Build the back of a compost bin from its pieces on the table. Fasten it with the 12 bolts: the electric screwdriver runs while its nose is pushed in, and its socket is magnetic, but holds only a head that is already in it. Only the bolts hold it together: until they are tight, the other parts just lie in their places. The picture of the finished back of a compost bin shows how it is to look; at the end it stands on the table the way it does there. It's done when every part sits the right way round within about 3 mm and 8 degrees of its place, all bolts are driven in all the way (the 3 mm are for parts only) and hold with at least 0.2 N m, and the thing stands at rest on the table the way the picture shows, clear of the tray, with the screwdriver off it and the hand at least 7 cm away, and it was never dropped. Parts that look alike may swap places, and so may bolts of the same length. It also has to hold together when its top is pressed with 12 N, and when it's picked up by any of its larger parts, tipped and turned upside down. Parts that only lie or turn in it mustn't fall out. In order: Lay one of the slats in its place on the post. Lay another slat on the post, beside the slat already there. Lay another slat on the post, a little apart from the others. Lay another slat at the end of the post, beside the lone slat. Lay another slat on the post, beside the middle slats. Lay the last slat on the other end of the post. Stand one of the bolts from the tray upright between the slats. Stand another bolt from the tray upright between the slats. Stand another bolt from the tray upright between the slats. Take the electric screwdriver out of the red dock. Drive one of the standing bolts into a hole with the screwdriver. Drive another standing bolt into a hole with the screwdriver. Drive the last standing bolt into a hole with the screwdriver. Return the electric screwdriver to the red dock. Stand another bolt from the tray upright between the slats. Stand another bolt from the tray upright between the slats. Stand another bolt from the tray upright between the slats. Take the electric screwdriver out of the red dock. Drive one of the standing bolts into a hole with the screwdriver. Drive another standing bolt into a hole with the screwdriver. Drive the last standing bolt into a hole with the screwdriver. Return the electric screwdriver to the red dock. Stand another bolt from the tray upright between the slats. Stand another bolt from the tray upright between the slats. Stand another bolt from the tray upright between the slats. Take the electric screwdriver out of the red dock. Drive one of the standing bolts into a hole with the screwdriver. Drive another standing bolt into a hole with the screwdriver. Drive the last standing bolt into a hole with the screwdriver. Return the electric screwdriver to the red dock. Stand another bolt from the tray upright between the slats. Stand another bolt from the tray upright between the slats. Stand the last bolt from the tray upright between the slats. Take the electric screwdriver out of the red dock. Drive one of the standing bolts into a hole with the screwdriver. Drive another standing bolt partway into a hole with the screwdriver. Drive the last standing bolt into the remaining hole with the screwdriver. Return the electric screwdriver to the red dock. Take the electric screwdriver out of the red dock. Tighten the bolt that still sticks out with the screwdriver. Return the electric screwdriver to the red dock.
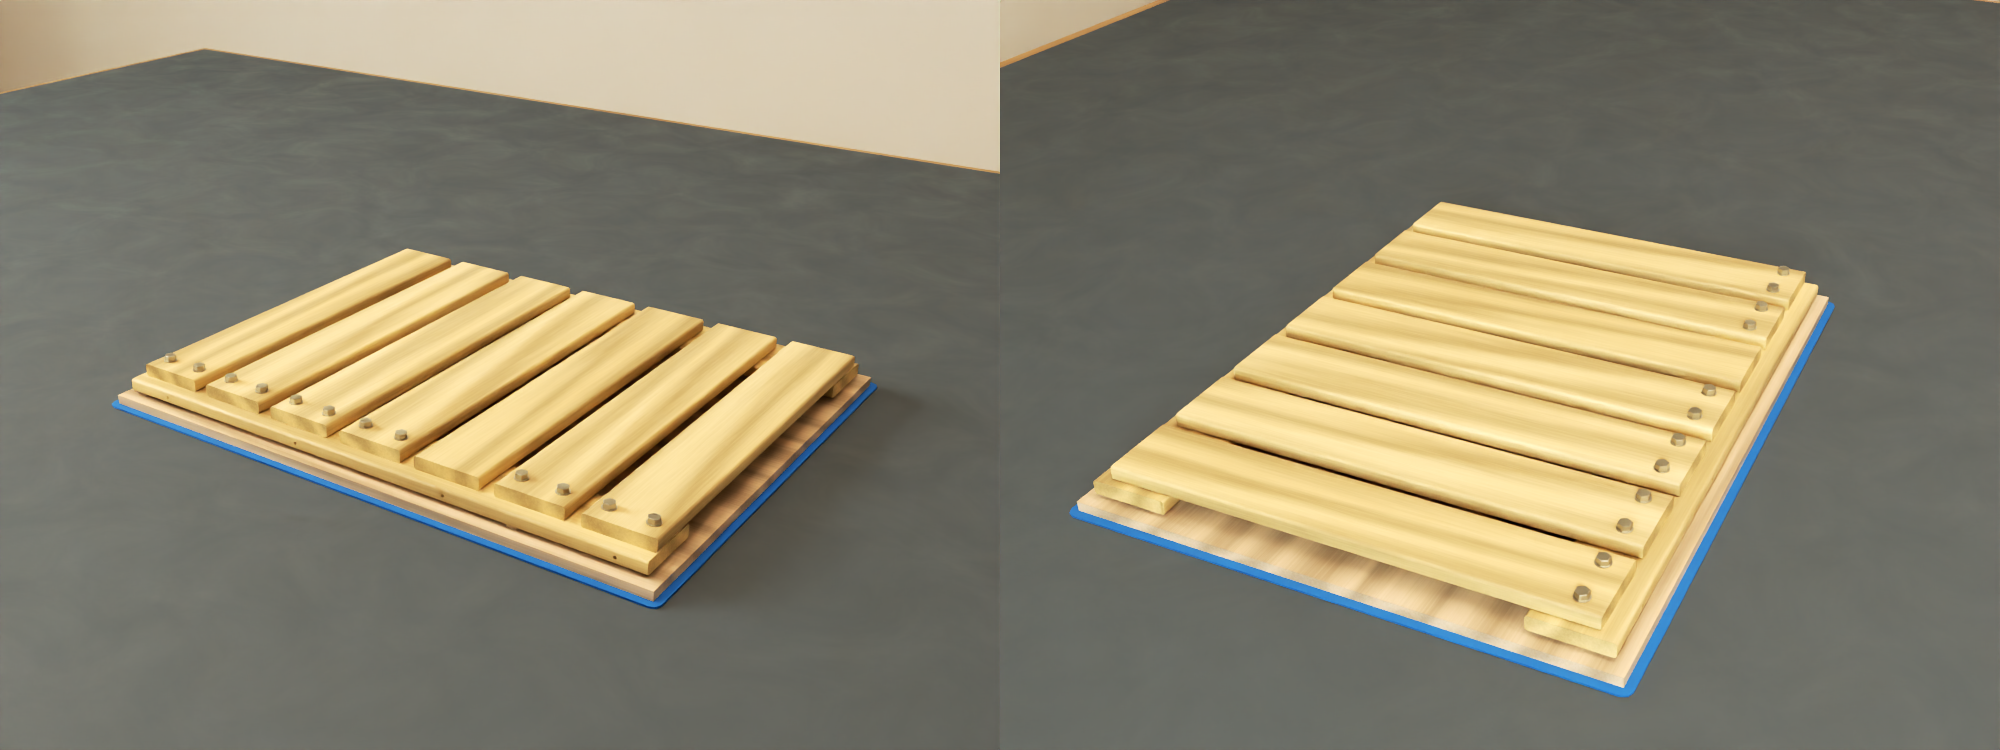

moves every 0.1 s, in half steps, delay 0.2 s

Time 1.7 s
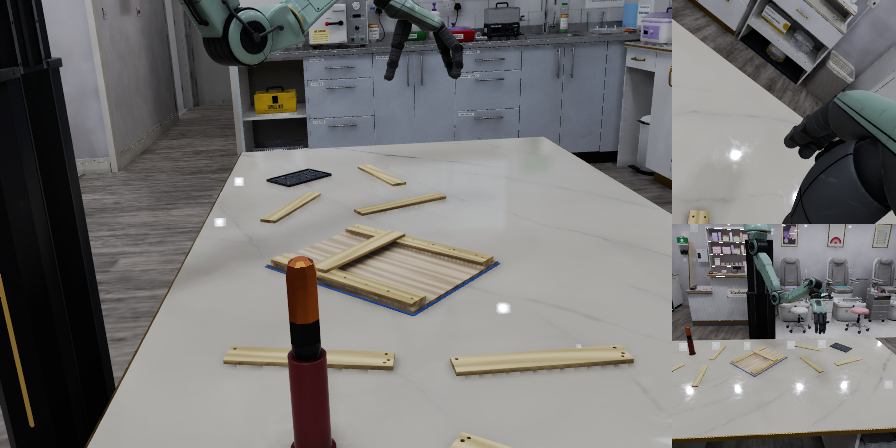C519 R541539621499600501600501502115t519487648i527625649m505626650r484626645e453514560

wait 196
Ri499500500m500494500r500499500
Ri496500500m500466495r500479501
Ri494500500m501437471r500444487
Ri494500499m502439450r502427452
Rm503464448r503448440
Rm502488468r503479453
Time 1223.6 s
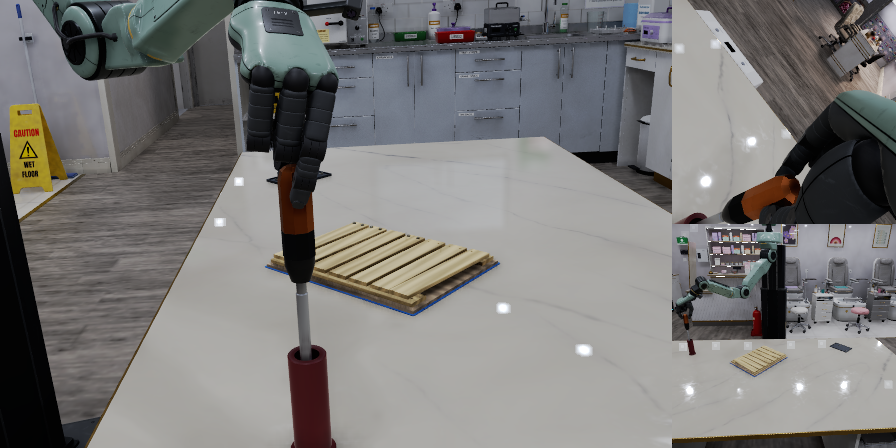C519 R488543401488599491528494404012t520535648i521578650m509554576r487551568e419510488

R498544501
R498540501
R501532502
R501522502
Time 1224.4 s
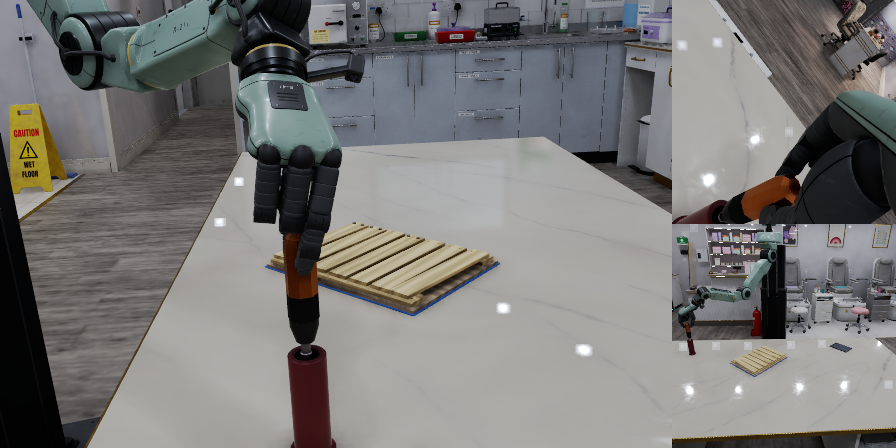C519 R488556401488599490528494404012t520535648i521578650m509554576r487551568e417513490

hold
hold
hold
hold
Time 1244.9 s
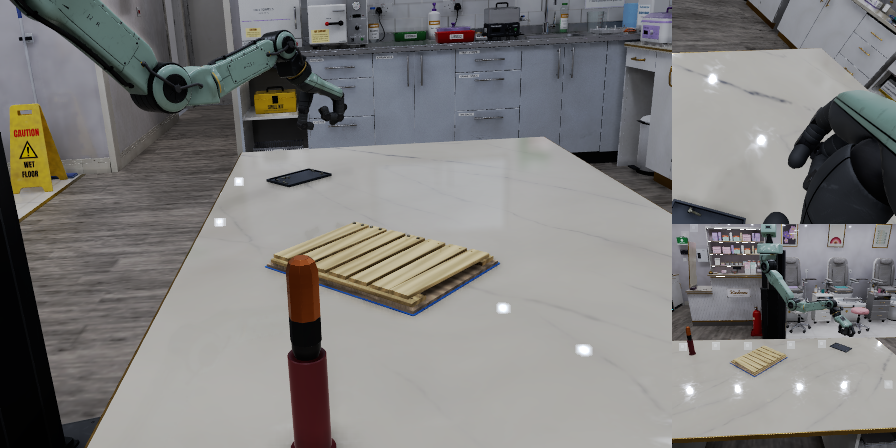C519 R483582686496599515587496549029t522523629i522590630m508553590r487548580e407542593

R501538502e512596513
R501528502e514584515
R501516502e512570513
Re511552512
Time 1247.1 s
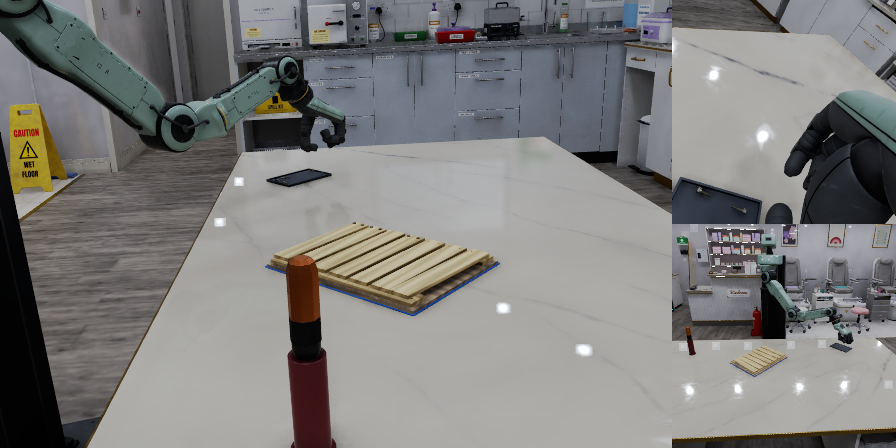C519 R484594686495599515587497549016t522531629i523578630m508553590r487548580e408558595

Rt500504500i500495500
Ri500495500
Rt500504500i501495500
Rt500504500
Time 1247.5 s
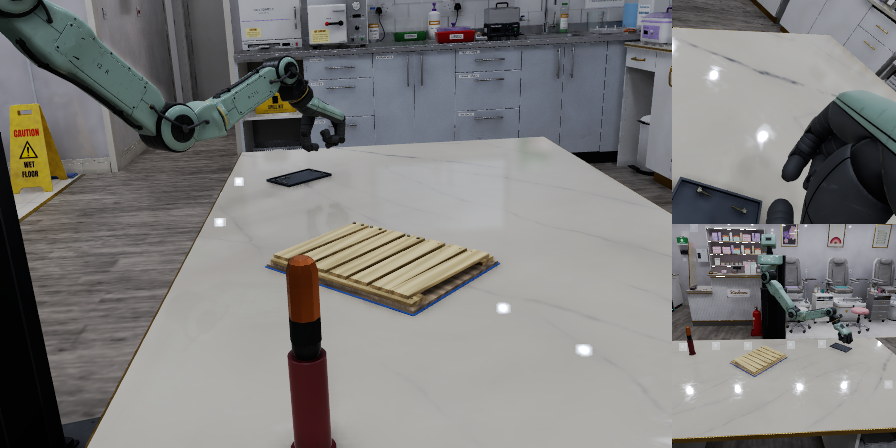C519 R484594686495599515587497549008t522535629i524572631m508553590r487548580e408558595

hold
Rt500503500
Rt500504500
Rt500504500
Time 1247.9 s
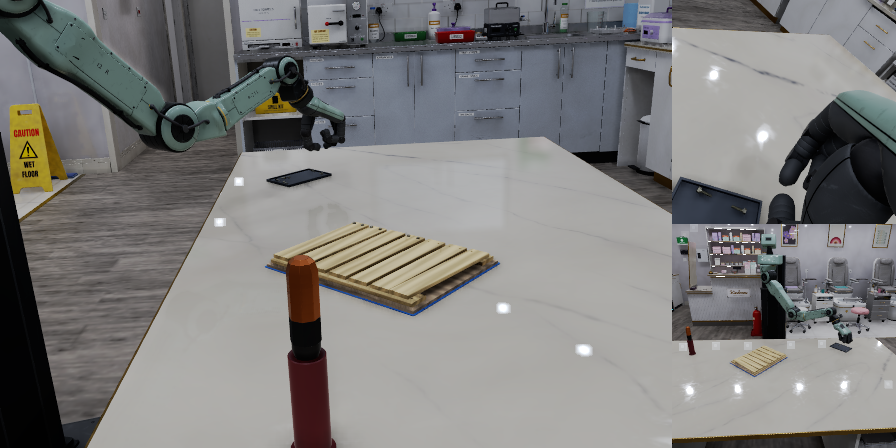C519 R484594686495599515587497549002t522540629i525568631m508553590r487548580e408558595

Rt500501499i500499499
Rt501504498i501495498m500500498r500500498
Rt501507496i501492496m500500496r500500496
Rt501508496i501492496
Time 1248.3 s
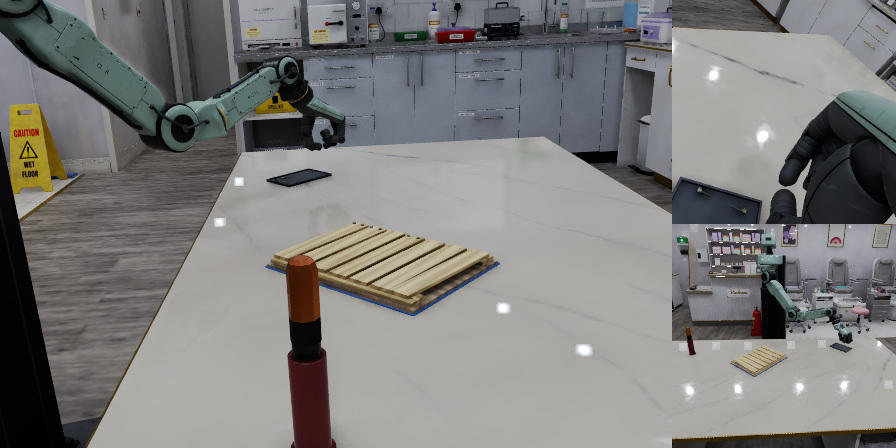C519 R484594686495599515587497549000t522543628i525567630m508553589r487548579e408558595

Rt499499502i499504502m500500502r500500502
Rm500500503
hold
Rt500499501m500500501
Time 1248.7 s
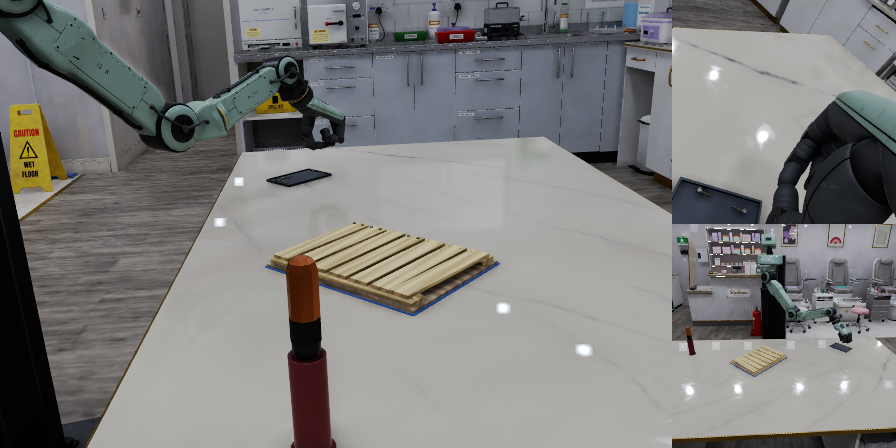C519 R484594686495599515587497549000t522546628i525566630m508553589r487548579e408558595

hold
R502510499
R502526499
R499546498
R499558498
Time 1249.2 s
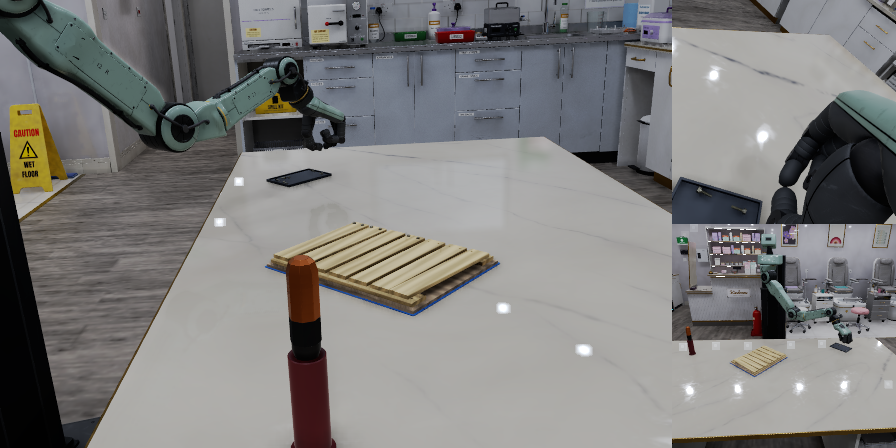C519 R484595686495599514587497549000t522545629i525568631m508553589r487548580e408558594

R499554498
R500538500
R500522500
hold
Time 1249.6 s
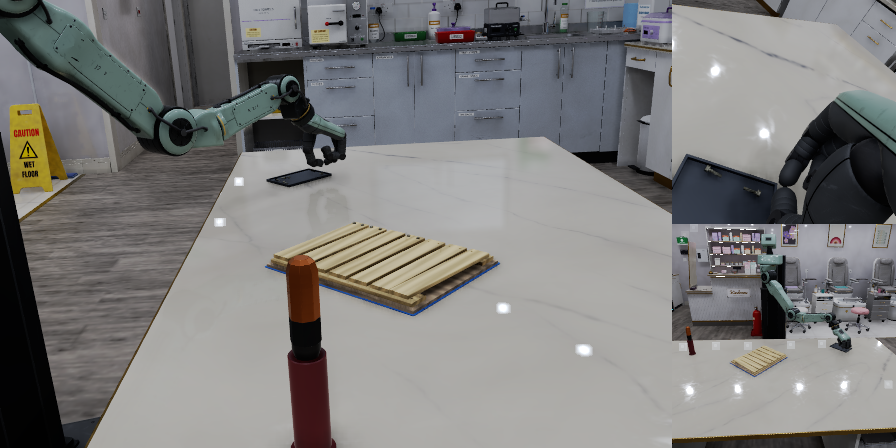C519 R484607686495599514587498549000t522545629i525568631m508553589r487548580e407560593

hold
hold
hold
hold
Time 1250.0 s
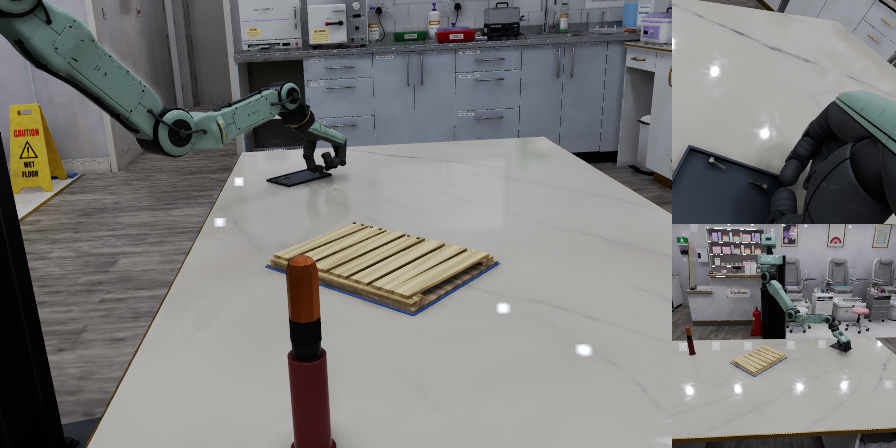C519 R484609686495599514587497549000t522545629i525568631m508553589r487548580e407560593

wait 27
R496504508
R493510518
R494512515
R496510508501502502500
R496506501501506502500
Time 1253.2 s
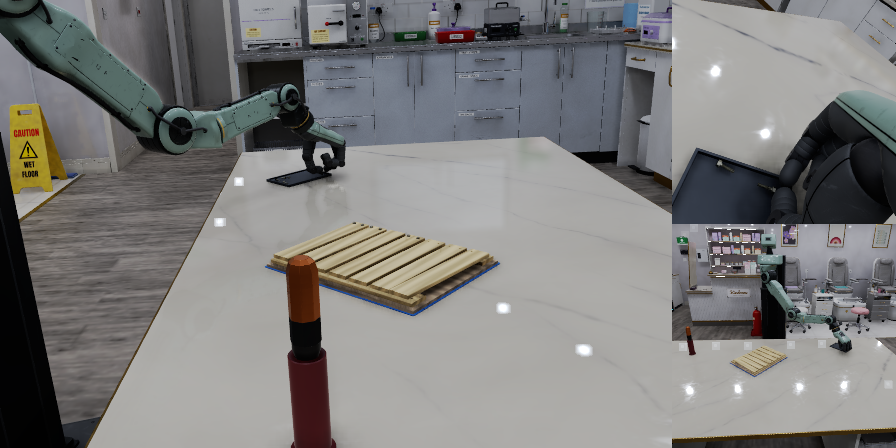C519 R483610688495599514587497549000t522545629i525568631m508553589r487548580e407559595

R496502498500510500500
R496502498500514500500
R496502498500514500500
R494502499500514500500
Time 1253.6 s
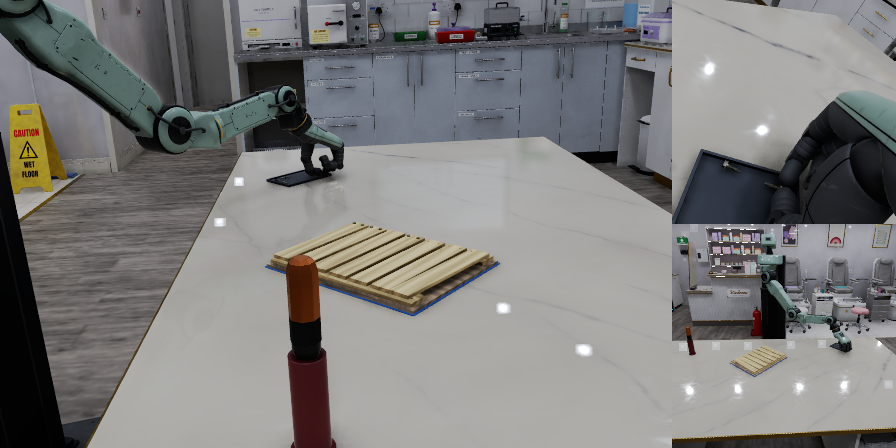C519 R482611689495599515590498543000t522545629i525568630m508553589r487548580e406559595

R493500500500514500500
R494500502499514498500
R497500502499514498500
R497498502500514500500
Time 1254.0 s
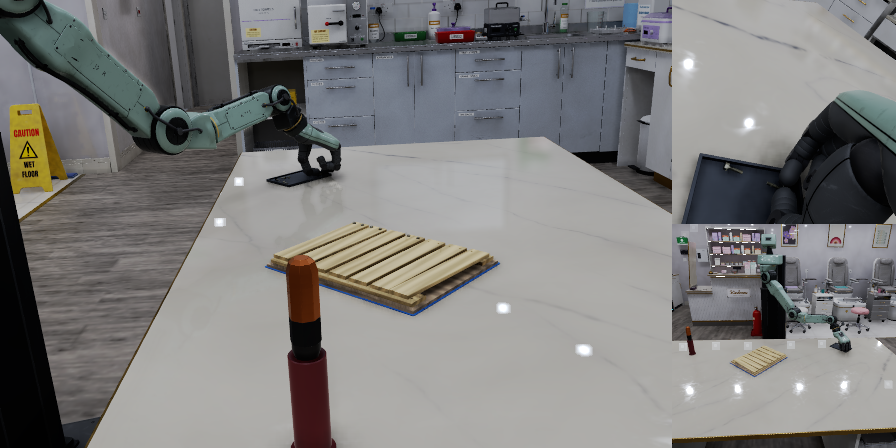C519 R481612689497599516595497532000t522545629i525568630m508553589r487548580e404559596

R497500502500512500500
R498500501498508501500
R498500501
hold
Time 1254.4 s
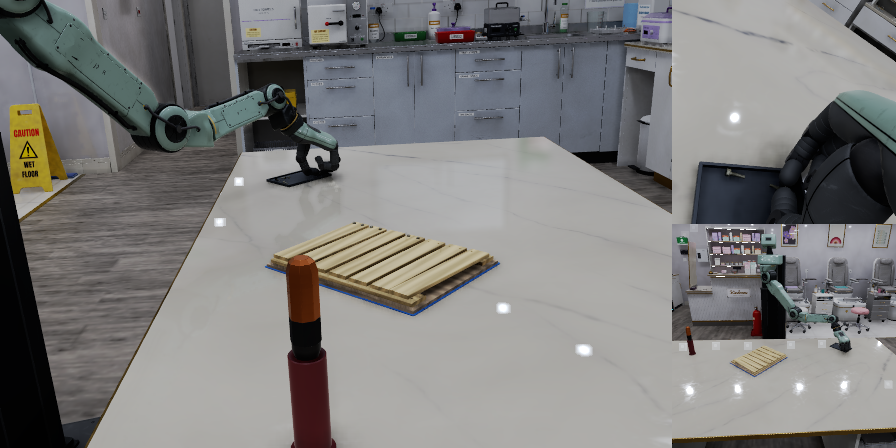C519 R480612689498599516597498524000t522545629i525568631m508553589r487548580e403558598

R500500500
R501500502
hold
hold
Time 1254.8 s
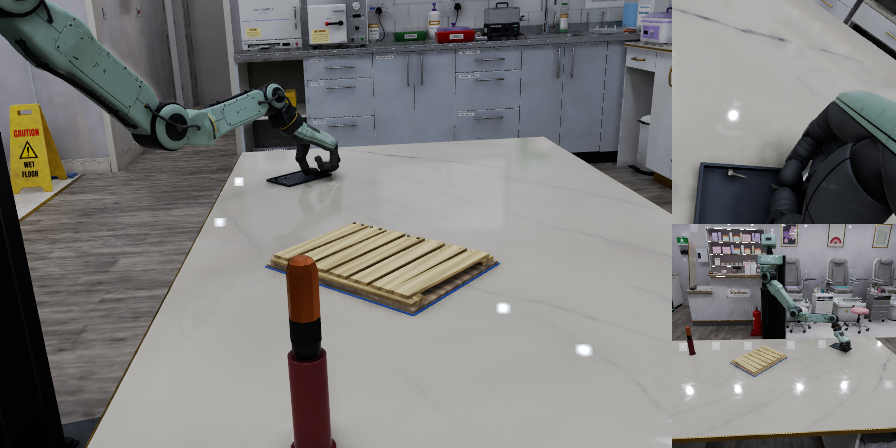C519 R480612690498599515597498524000t522545629i525568630m508553589r487548580e403558599

hold
hold
hold
Ri500501501
hold
hold
Ri499501500
R500502500
hold
hold
hold
R500502500
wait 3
Ri499501501
Rt500502500i500499501
Rt500505500i500496501
Ri501495500
R500502500500500500500t500500499i500499499
Rt501503498i501497498m500500498r500500498
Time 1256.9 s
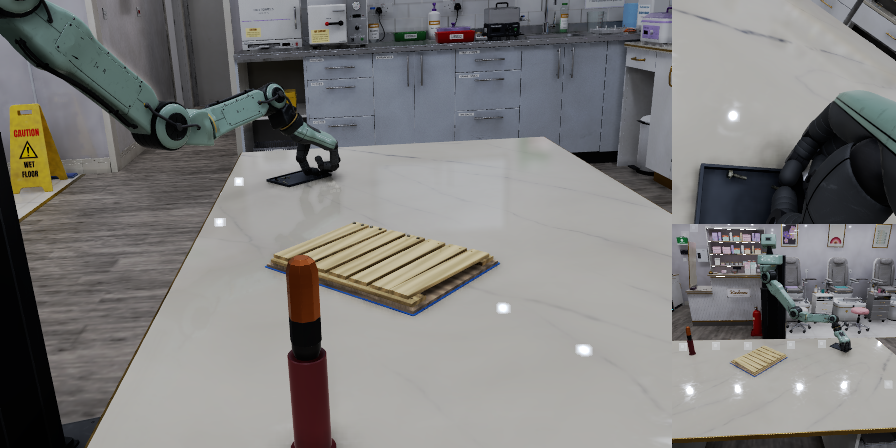C519 R480612690498599515597498524000t522548629i525566631m508553589r487548580e403558599

R500498500m500500496r500500496
R500492500t500503499
R500488500i500497499m500500496r500500496
R500486500m500500496r500500497
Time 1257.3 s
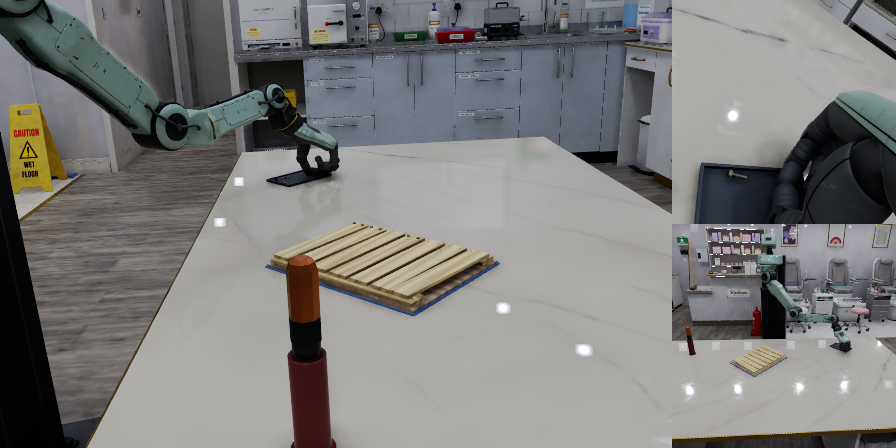C519 R480612690498599515597498524000t523549628i525564630m508553587r487549577e403558599

R500488500m500500496r500501497
Rm500500497r500501497
R500498500m500500498
R500498500r500501499
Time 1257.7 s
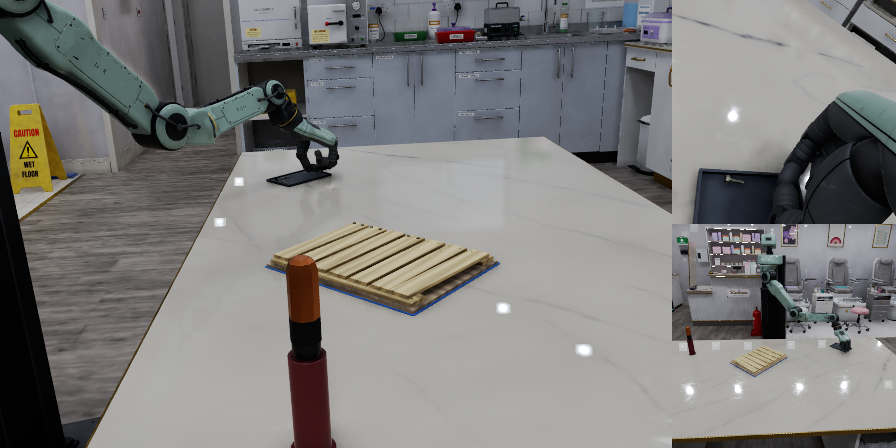C519 R480609690498599515597498524000t522549628i525564631m508553582r487549573e403558599

Rm500500499
hold
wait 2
R500496500
R502486499
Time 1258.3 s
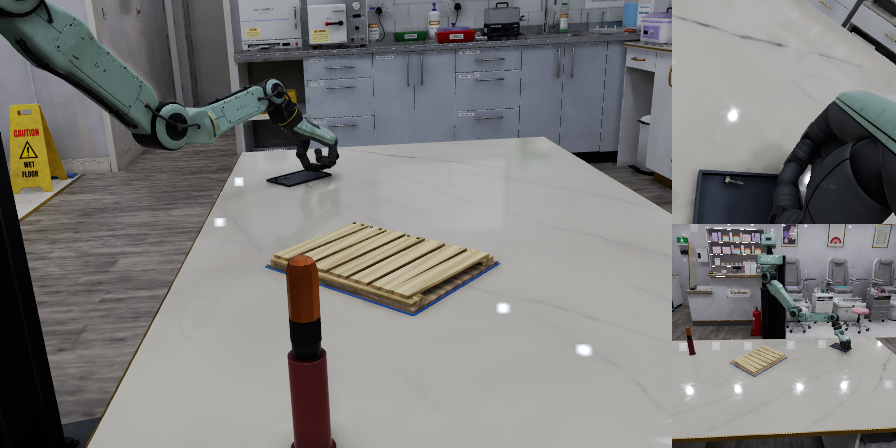C519 R480609690498599515597498524000t522549628i525564631m508553580r487550571e403558599

R501474492500502500500
R505472471500504500500
R511478449497508500500
R516484425496512501500
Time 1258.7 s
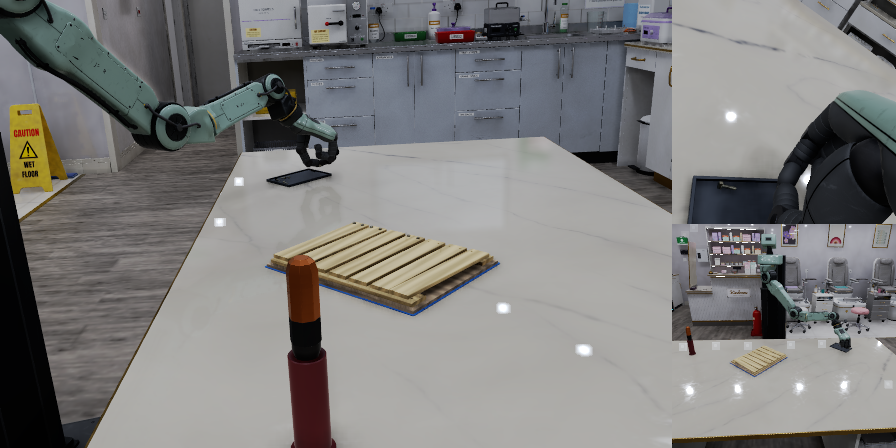C519 R481604687499599516597498522000t522549628i525564631m508553580r487550571e403559597

R521488411496514501500
R523490405494516499500
R520490404494516499500
R520492404496516501500
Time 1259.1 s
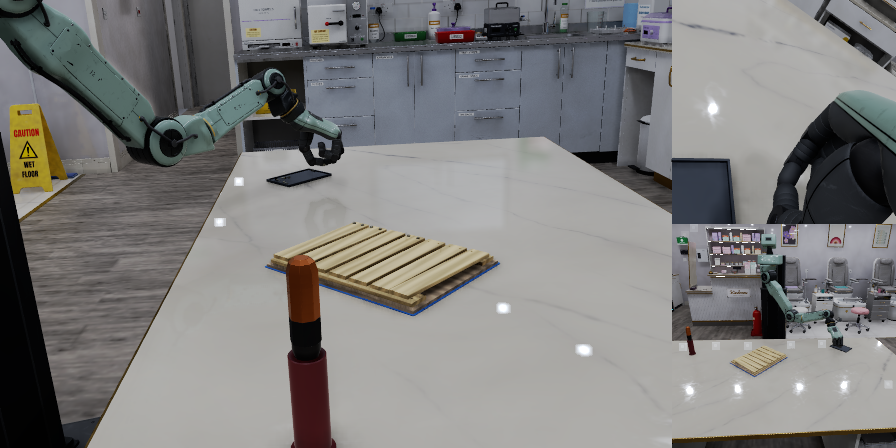C519 R485601668501599513599498512000t522549628i525564631m508553580r487550571e402566588

R522494403496516501500
R522494403493516500500
R519494403493516500500
R517496404494516502500
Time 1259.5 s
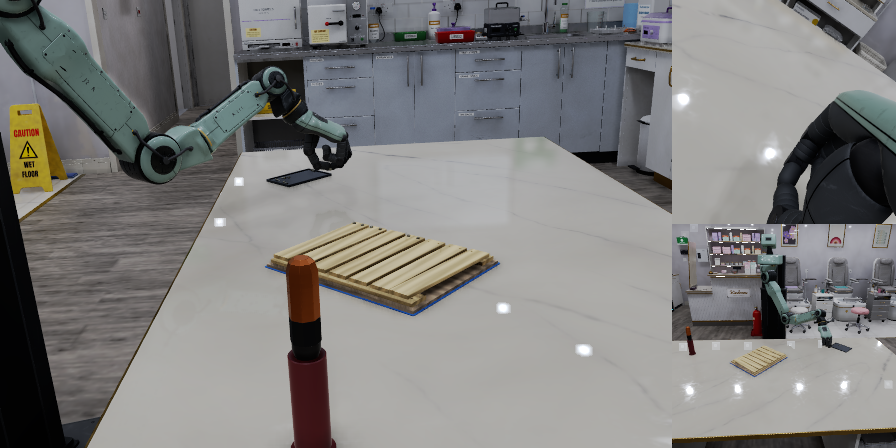C519 R490599647502599510600498500000t522549628i525564630m508553580r487550571e401572579

R517498404494516502500
R520498407496516501500
R521500406494516499500
R524500406493516500500
